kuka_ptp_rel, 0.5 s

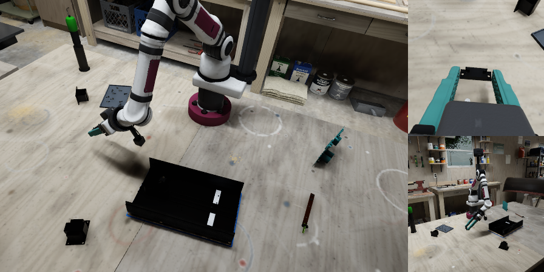R joints 13 44 113 -91 60 134, 324 -264 840, -13 -74 -66, -99 16 1, 43. Camera 760 214 1432, -67 -20 -72, -36 93 8

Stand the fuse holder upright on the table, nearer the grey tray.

PTP_REL {A1 2.70, A2 6.55, A3 8.63, A4 -23.78, A5 -0.37, A6 20.30}
GRIP(33.0)
